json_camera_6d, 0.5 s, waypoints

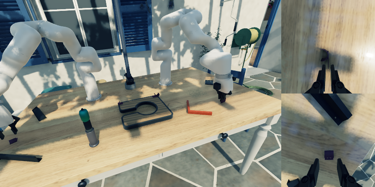R -688 200 649, 9 88 46, -78 35 -52, 43. L 524 15 811, 31 79 53, 41 39 -82, 12. Camera 487, -8 -89 -46
{"right": {"position": [-0.688, 0.200, 0.649], "rotation": [0.619, 0.311, -0.721, -0.781, 0.347, -0.520], "gripper": 0.043}, "left": {"position": [0.524, 0.015, 0.811], "rotation": [0.857, -0.476, 0.200, 0.410, 0.390, -0.825], "gripper": 0.012}}

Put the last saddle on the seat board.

{"right": {"position": [-0.693, 0.211, 0.655], "rotation": [0.619, 0.308, -0.722, -0.780, 0.341, -0.524], "gripper": 0.043}, "left": {"position": [0.524, 0.015, 0.811], "rotation": [0.863, -0.462, 0.204, 0.405, 0.391, -0.826], "gripper": 0.012}}
